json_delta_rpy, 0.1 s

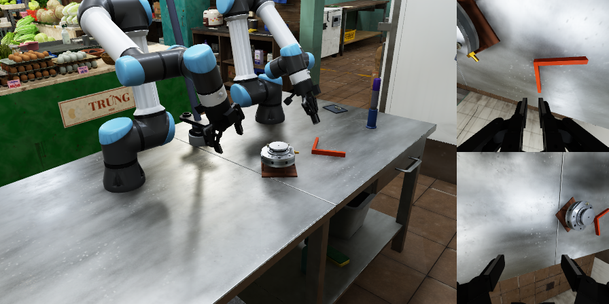R 463 -264 231, -1 34 -94, 1 94 34, 85. L 439 235 153, 46 0 -89, -30 94 -15, 18. Camera 1184 -959 673, -65 62 -43, 70 71 -4

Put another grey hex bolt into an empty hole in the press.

{"left": {"position": {"x": 0.1, "y": 22.5, "z": 1.4}, "rotation": {"roll": -1.2, "pitch": 1.1, "yaw": 2.9}, "grip": 0.25}}
